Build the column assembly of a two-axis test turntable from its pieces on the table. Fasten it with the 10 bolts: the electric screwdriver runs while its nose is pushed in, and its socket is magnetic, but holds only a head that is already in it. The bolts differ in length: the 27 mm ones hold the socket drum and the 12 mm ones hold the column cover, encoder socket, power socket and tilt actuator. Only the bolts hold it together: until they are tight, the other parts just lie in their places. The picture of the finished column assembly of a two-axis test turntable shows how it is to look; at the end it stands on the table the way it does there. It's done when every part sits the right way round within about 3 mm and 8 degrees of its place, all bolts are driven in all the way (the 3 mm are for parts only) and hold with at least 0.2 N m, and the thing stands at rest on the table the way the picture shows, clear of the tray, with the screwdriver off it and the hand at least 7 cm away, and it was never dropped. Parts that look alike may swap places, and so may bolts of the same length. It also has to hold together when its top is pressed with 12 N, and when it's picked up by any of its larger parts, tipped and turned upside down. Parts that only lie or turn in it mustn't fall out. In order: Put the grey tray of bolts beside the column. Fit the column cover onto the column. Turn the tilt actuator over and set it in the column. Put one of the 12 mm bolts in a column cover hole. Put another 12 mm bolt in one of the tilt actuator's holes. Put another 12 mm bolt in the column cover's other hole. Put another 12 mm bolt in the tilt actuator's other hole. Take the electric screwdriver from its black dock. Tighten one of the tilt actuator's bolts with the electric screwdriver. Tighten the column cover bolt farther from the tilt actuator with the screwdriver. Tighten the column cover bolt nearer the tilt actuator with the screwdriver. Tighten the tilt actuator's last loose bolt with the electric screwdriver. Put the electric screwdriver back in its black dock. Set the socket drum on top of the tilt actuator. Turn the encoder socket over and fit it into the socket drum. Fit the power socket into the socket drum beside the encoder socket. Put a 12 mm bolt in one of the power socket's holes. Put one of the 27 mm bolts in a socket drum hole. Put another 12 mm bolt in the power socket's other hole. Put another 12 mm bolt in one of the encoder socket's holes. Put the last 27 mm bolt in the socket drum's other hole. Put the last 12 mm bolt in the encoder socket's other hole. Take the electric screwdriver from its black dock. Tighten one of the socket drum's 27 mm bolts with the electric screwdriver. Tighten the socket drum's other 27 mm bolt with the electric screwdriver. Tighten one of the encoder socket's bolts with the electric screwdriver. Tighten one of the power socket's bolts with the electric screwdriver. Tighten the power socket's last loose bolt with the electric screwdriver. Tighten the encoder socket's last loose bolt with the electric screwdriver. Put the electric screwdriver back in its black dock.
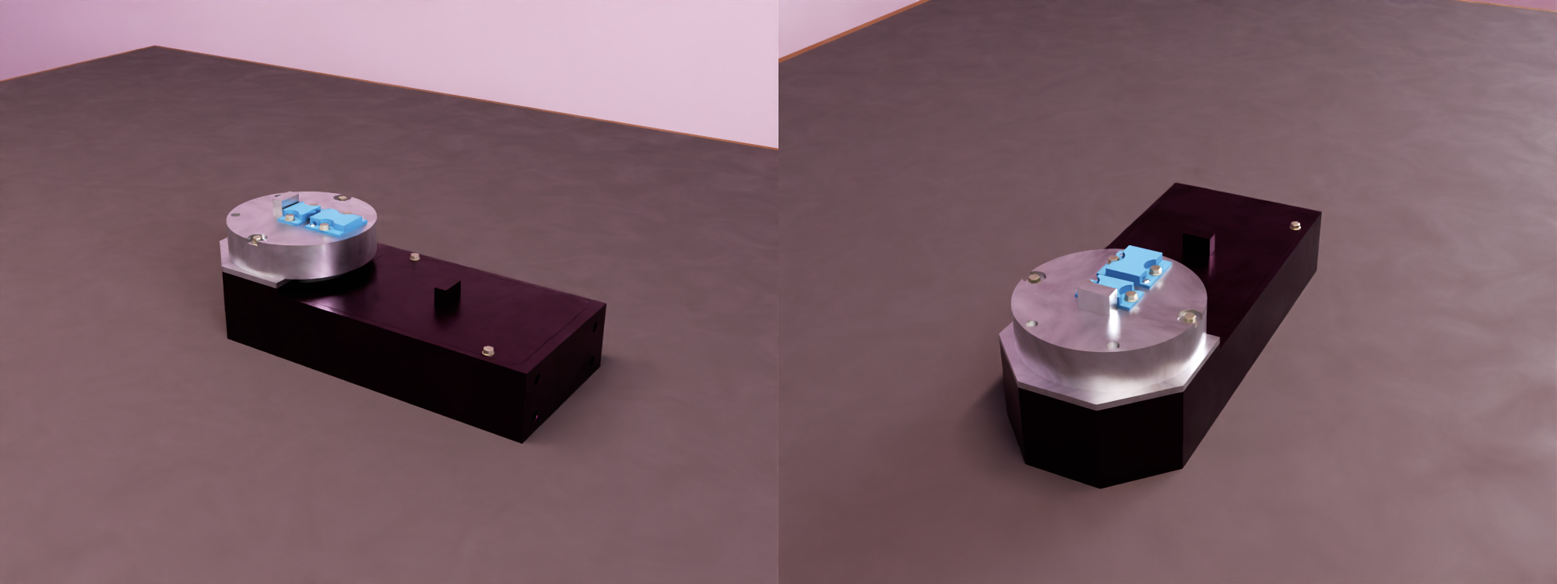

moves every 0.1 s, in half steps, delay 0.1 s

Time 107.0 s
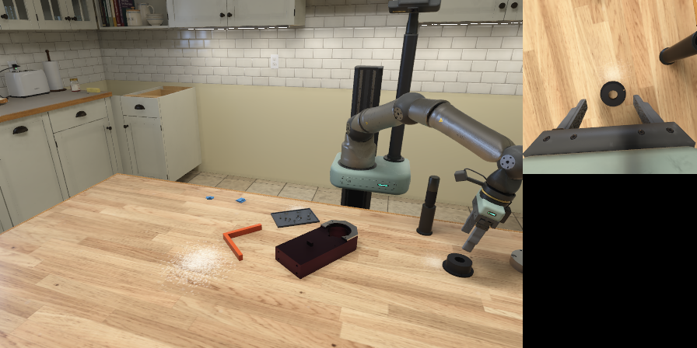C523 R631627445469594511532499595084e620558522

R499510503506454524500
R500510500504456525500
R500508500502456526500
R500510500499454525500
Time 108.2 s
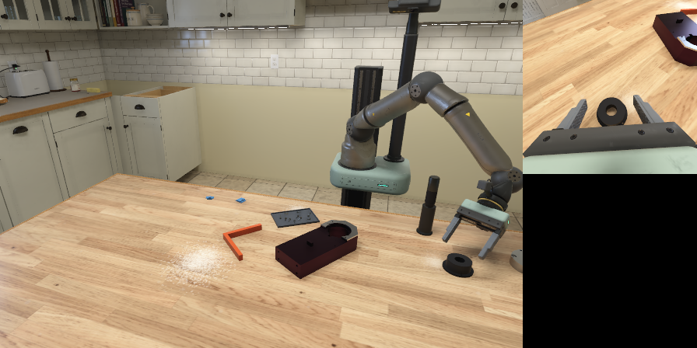C523 R631635445440560448434499575084e633541536

R503516501488466515500
R504516503491474509500
R503516501494482505500
R502514499495490503500
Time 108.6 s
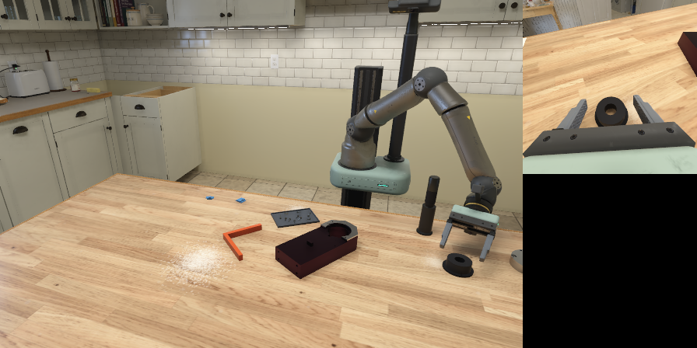C523 R632638446447551432421498561084e637540538

R502510499
hold
hold
hold
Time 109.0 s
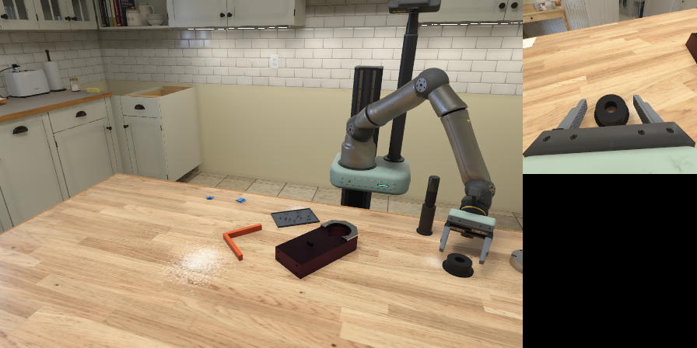C523 R632639445449550430419499558084e637541538

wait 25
R500502500
R497508499
R497514499
R499518498500502500500
R500520500
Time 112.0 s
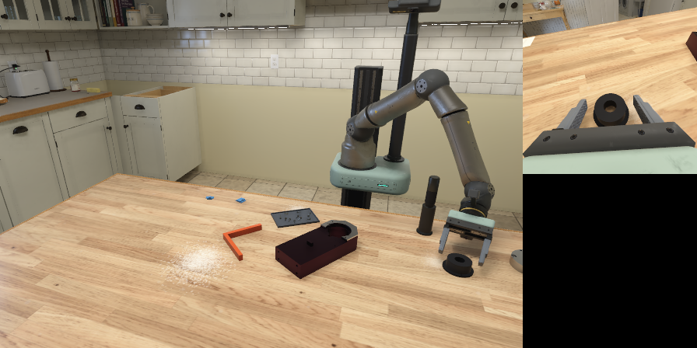C523 R631642445448550430419499559084e638543537

R500518500
R500514500
R499510498
R500506500
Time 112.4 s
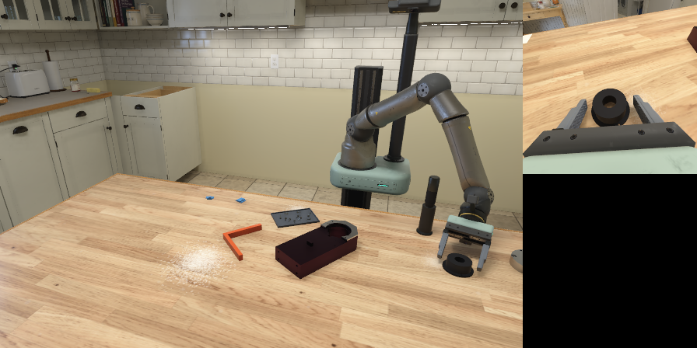C523 R631645445448550430419498559084e639545536

hold
R500500500
R500500500500500500460
R498500501500502500460
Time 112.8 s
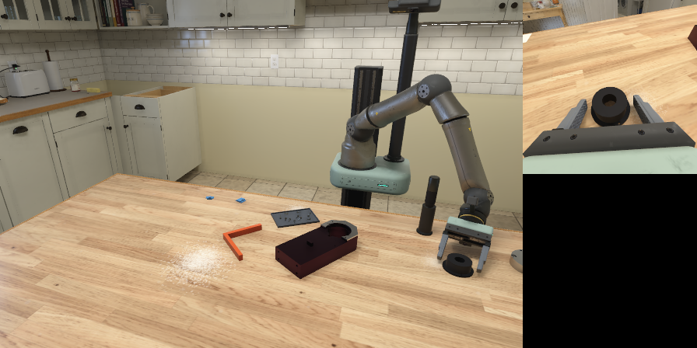C523 R631646445448550430419499559079e639545536

R500500500500500500460
R500500500500500500490
R500500500500500500490
R500500500500500500490
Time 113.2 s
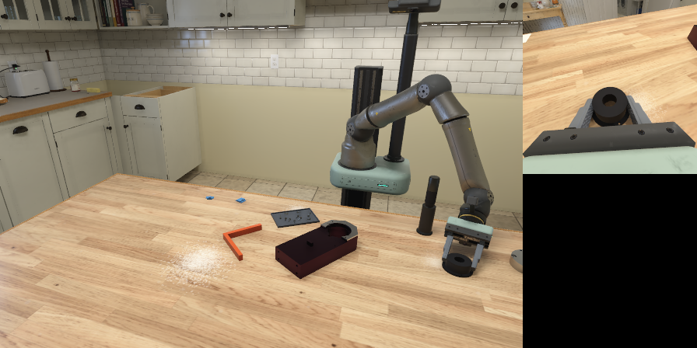C523 R631646445448550431420499559059e639545536

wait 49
R500496500
R500490500
R499480498502500499500
R496474500504502495500
R492472502512506492500
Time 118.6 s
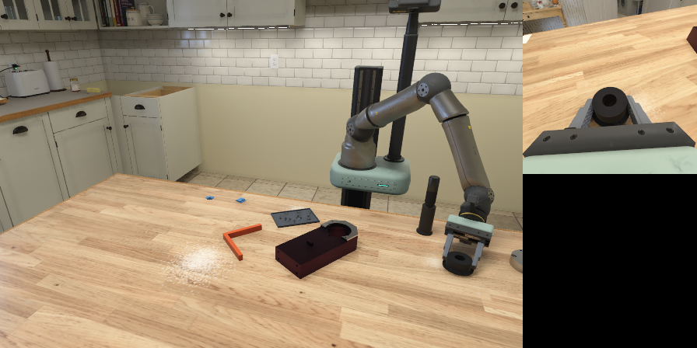C523 R631643445448551431420499560059e637542537

R488472504518510486500
R482476505525512478500
R477482507531514473500
R473486509534518469500
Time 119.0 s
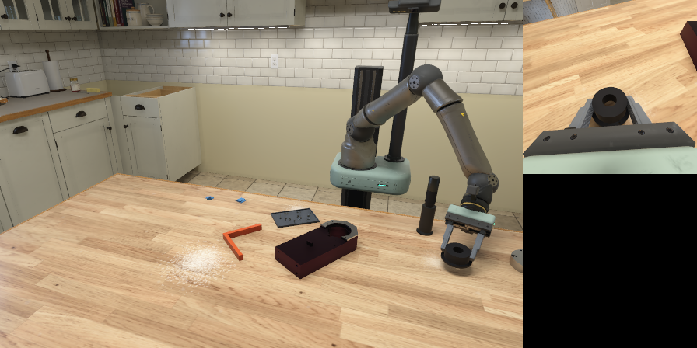C523 R627637446452570448426499567059e626536538

R473490509535518467500
R473492509535518462500
R473494509534518460500
R473496509534518460500
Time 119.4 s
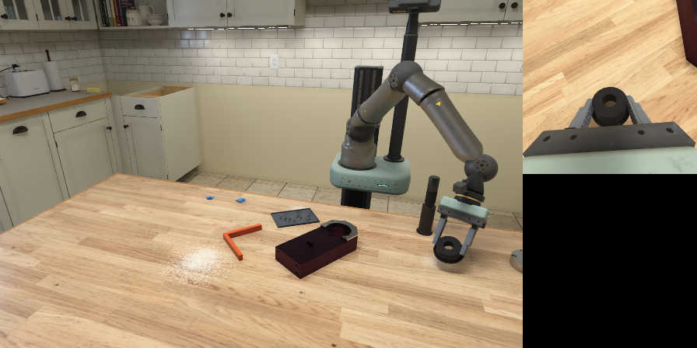C523 R621635448469592475435500576059e608536535

R473500509531520460500e413530479
R472502512530520458500
R472500512529518456500
R474502511526518455500
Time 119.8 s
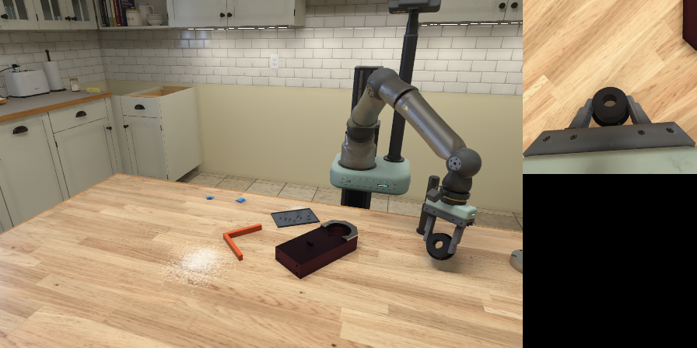C523 R616634450499600499447500585059e590542531

R474504511525520456500
R474504511524520454500
R475506513523518452500
R472510512521518453500
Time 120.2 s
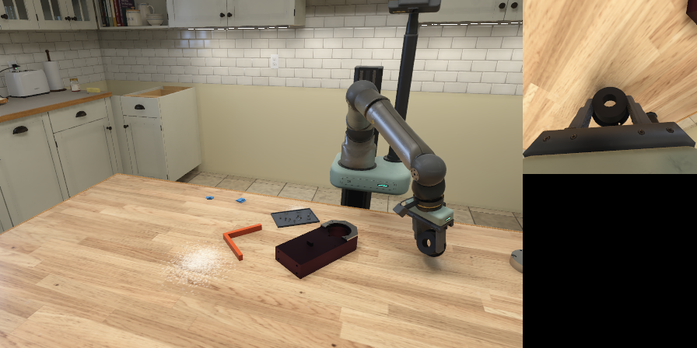C523 R610635453535593515460501592059e574553529

R474512511518518455500
R477514512514518457500
R480516510512516462500
R488518506509510473500
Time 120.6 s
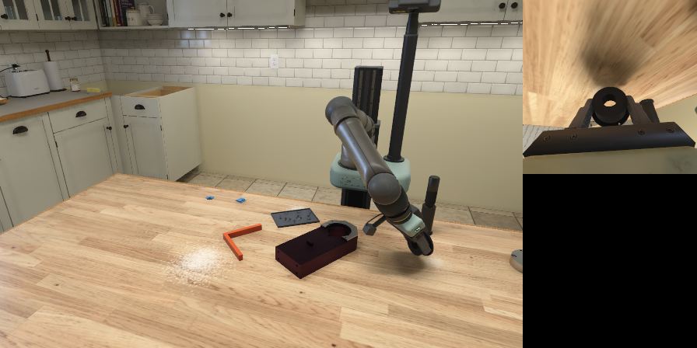C523 R604638455564575518473501596059e559565530

R492518502505506484500
R496514502503502492500
R498514501
R500510500500500500500
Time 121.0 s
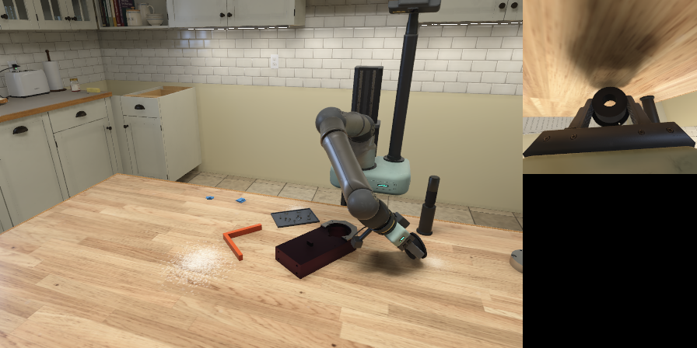C523 R603642455570569518475500597059e556570530

R500506500
hold
hold
hold
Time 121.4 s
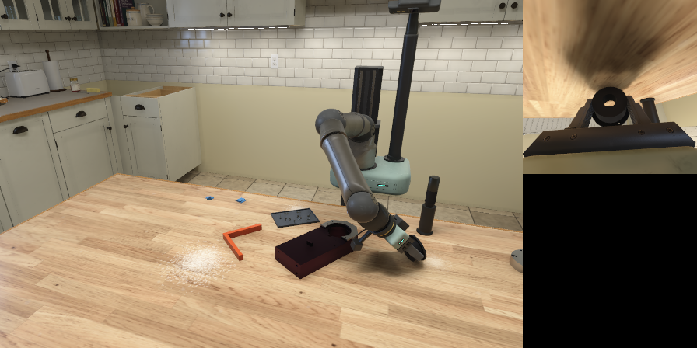C523 R603642455570569518475500597059e556570530

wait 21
R500502500
hold
R500504500
R500504500
R500504500
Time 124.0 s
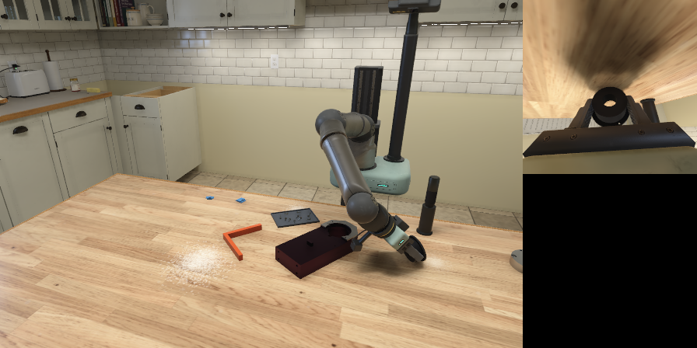C523 R603643455570569518475500597059e556571530

R500504500
R500504500
hold
hold
hold
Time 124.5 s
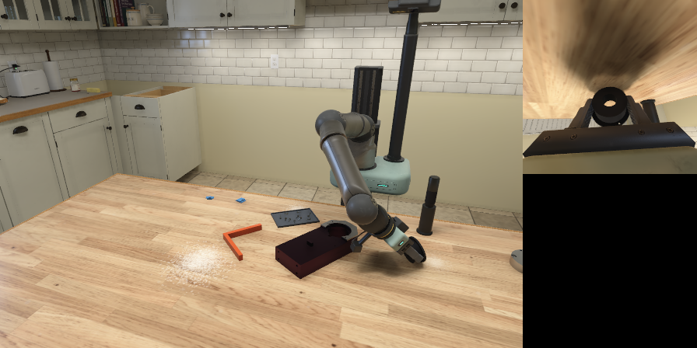C523 R603644455570569518475500597059e556571530

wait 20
R500502500500500500533
hold
hold
hold
hold
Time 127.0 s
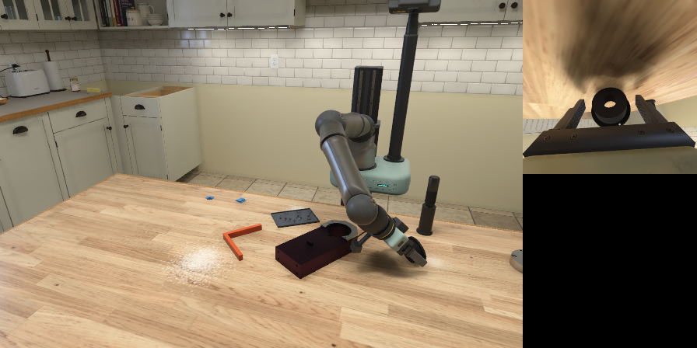C523 R603644455570569518475500597092e556571530

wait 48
R500498500
R497494499
R495488498
R493482499
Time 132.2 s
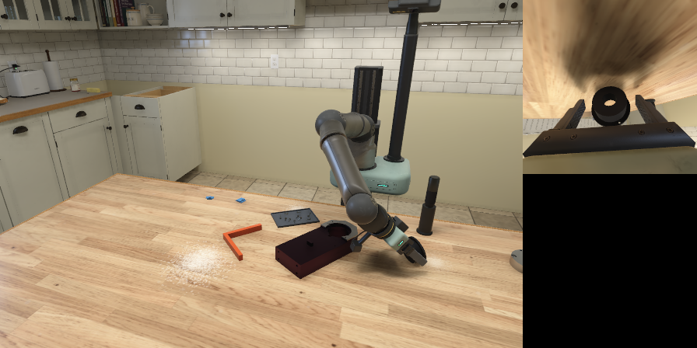C523 R603643455570569518475500597092e556571530

R490474498
R487466497498500505500
R488462495497500511500
R493462495493502522500
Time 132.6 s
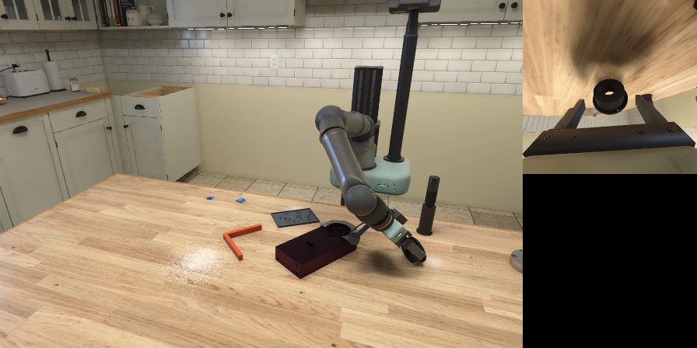C523 R600636455568572517475501597092e557566531

R497466495490502532500
R504466498485500541500
R509470495484502548460
R512474494484502553460
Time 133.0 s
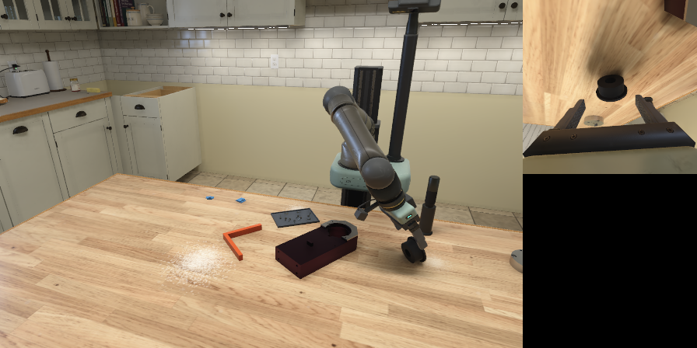C523 R601627453538592506476503597058e566548535

R515480495483502554460
R518486495483504554474
R519492497484504553500
R520498494484504553500
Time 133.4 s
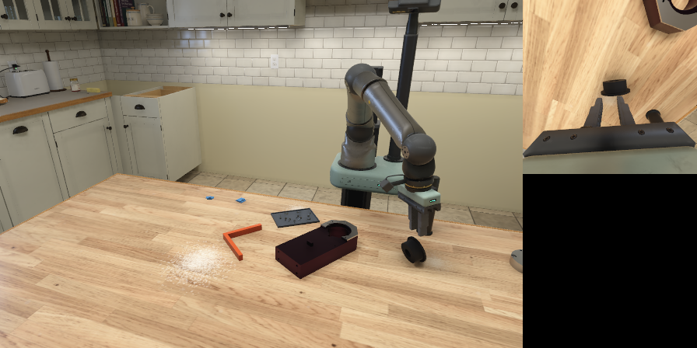C523 R605625453498600493477506597026e585534538

R520502494483504556500
R520508494483504556500
R518512495484506553500
R516516496484506553500
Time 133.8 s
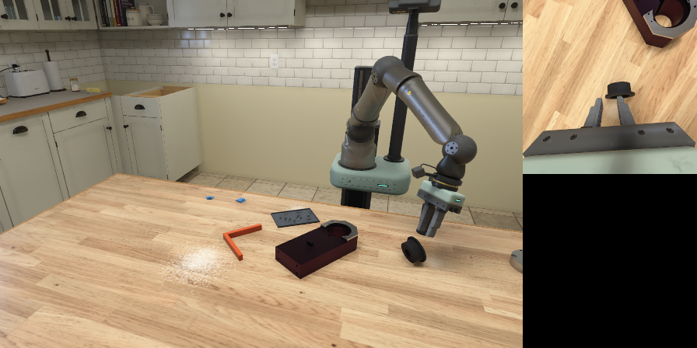C523 R609626452458589482478509597026e606532538

R513520495485506555500
R513522495485508555500
R512526496483508556500
R510530497483508556500
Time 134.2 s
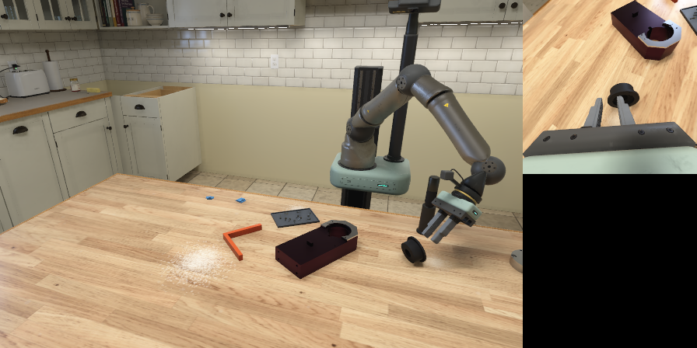C523 R612630451429566477478511597026e627541534

R505532497484508553500
R501532497485508546500
R495528496488506538500
R491522496493504526500
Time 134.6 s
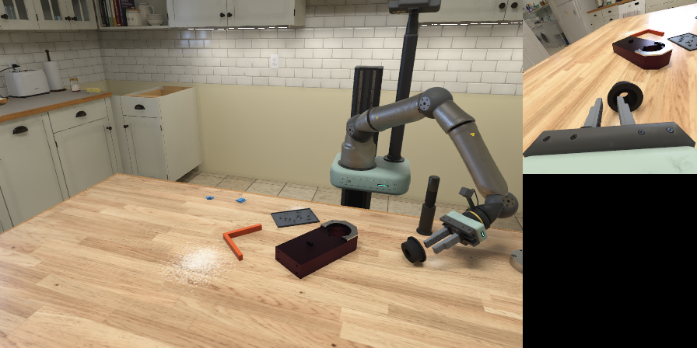C523 R612637450410535476480514597026e641559529

R490516498497502515500
R490508498
R494504496499500503500
hold
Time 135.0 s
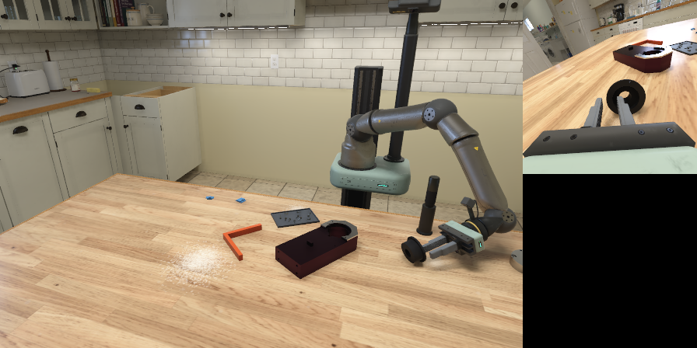C523 R610639449407528476479515597026e643564528

hold
hold
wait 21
R498500501
R496502500499500498500
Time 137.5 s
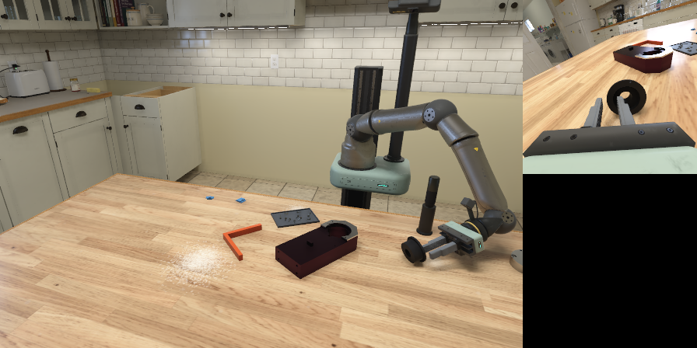C523 R610639449407528476479515597026e643564528

R493502499
R492502497
R492502497
R493502499
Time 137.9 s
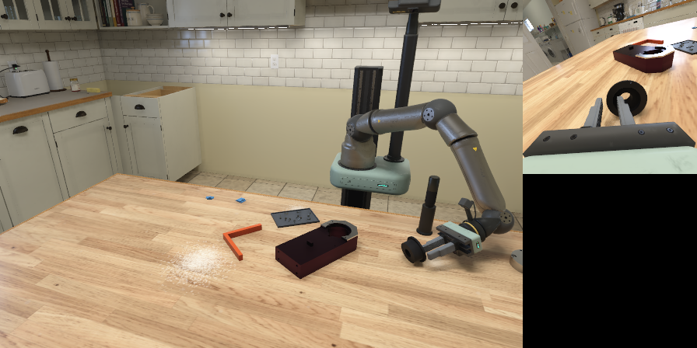C523 R609640449407529476479515597026e642563528

R496502500
hold
R500500500500500500474
hold
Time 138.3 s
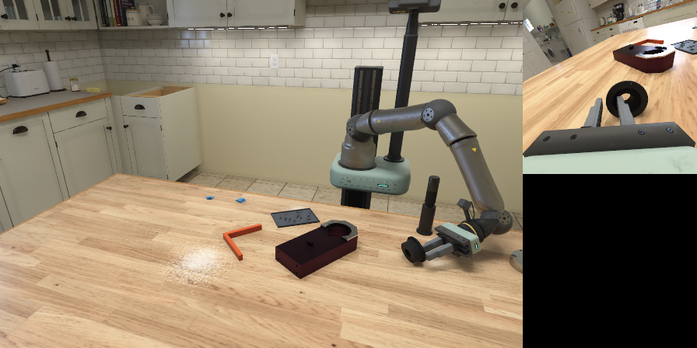C523 R608640449407529476480515597013e642563527

hold
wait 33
R500498500
R500494500
R497488499501502497500
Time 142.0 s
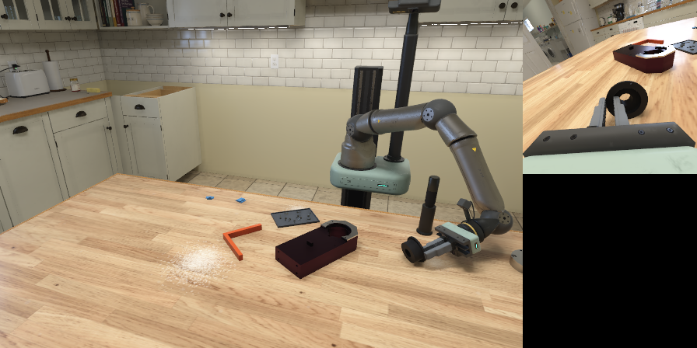C523 R608640449407529476480515597013e642563528

R492478502503502496500
R485468505504506491500
R473462509504510482500
R459460512507516474500
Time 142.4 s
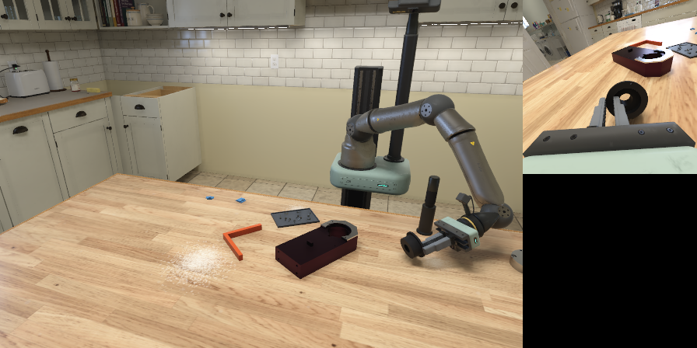C523 R605633450409537481485514598013e637555529

R446462517510520466500
R437468521510524459500
R432474526507526456500
R432478526504526455500
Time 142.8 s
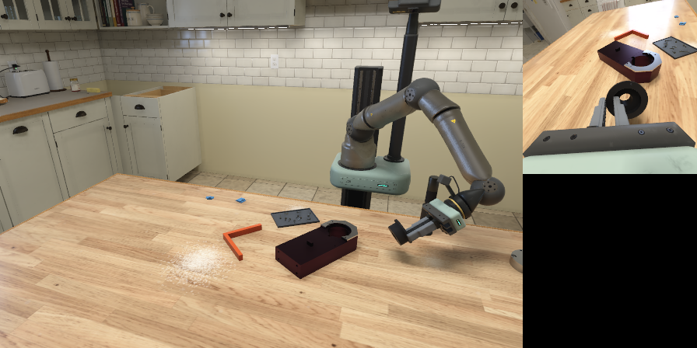C523 R591626454422563499506509599013e620543531

R432484526502528456500
R432488526498528456500
R433492527495528455500e406468523
R433496527493528456500
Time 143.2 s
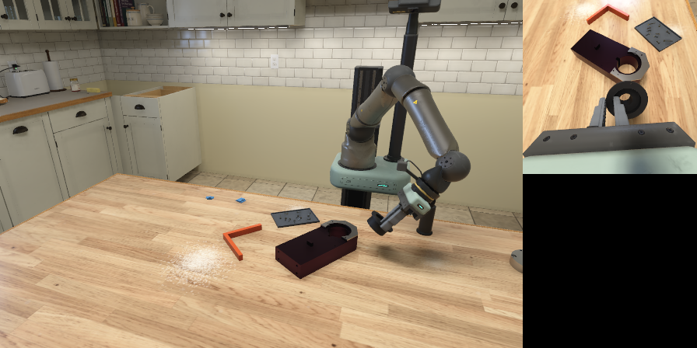C523 R578623459445583511527505596013e600535535

R433502527490528458500
R436506528488528459500
R435510531488528459500
R440518528488526463500
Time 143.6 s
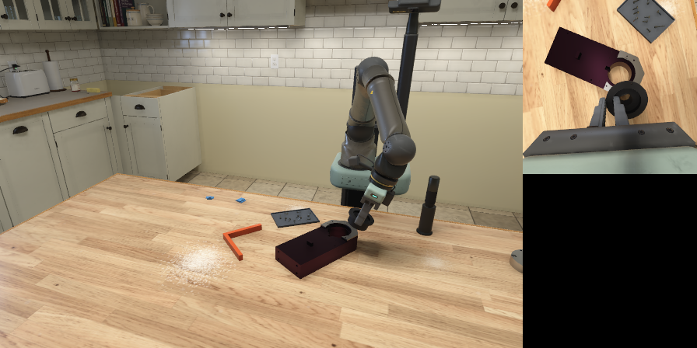C523 R561624467482598511550499586013e582531542

R449522524487524471500
R460522518490518476500
R473522514494512483500
R486520507495506491500
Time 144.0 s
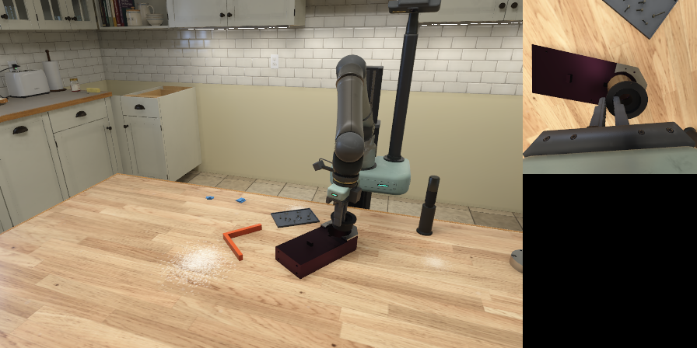C523 R552629471502600505562495578013e571531547

R495514503498504496500
R498510501
R498508501
hold
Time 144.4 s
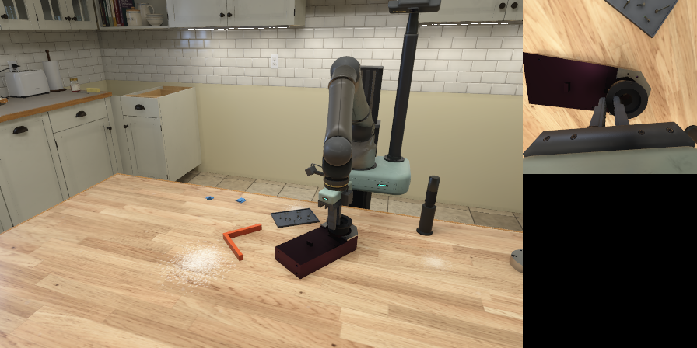C523 R551632471504600504563495577013e569532547

R500502500
hold
hold
hold
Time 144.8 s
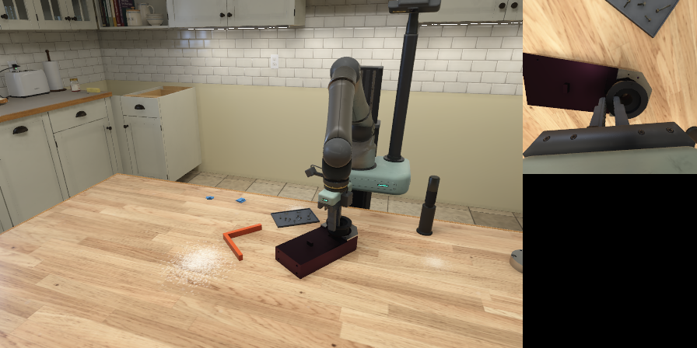C523 R551632471503600504563495577013e569532547

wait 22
R500502500499500498500
R499504498
R499506498
R499506498
R497504499
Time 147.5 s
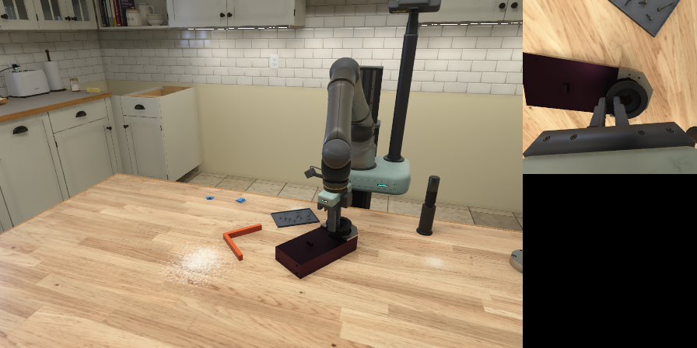C523 R551633471504600504563495577013e569533546

R497502499
R497502499
hold
R499502498496498502500
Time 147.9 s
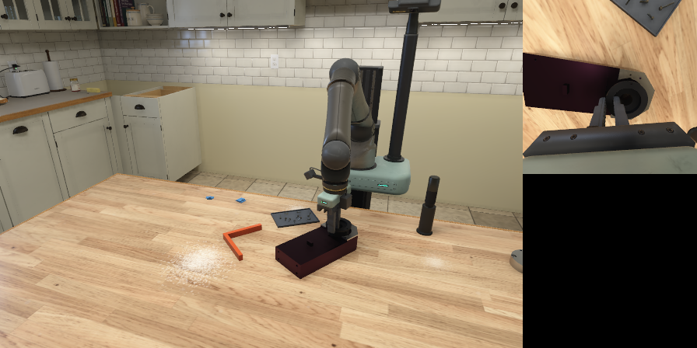C523 R551634471504600504563494577013e568533546

R499504498496498505500
R500504500496500506500
R500506500496500505500
R500506500497500504500
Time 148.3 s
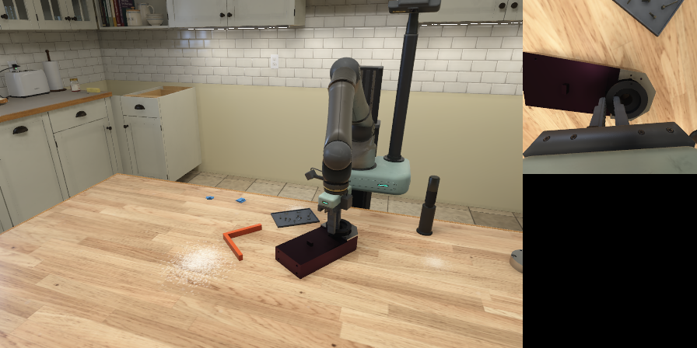C523 R551635471501600501563498578013e569532547

R500508500
R500510500
R500510500
R500512500
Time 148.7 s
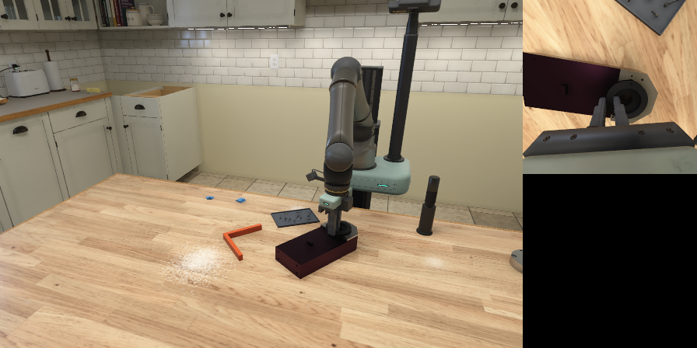C523 R551637471500600501563499578013e570532546

R500510500
R500506500
R500504500
R500504500
